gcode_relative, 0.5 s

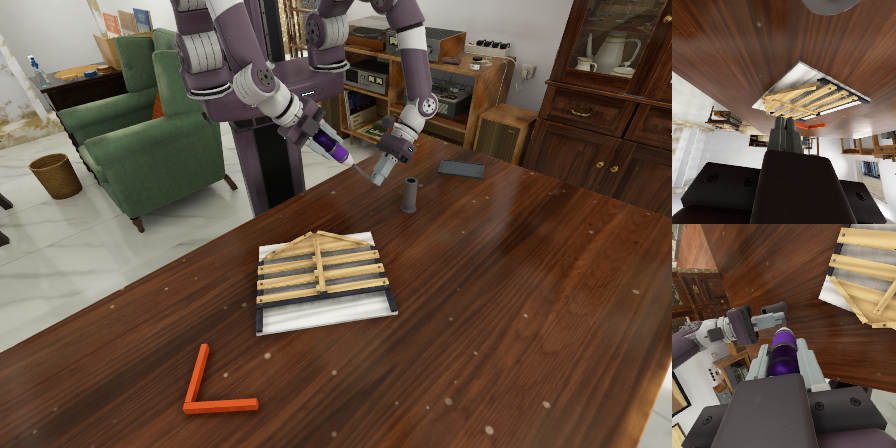R 456 -8 1042, 5 66 -75, 11 -75 -65, 35. L 457 119 910, 13 -69 -71, 99 9 8, 2. Base. Camera 1147 -330 1423, -71 33 -63, 46 89 -5

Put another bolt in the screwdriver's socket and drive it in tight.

T1 G91 G1 X-0.1 Y2.1 Z-6.6 A0.0 B0.0 C0.0 S0.0
T2 G91 G1 X0.0 Y0.0 Z0.0 A0.0 B0.0 C0.0 S0.0
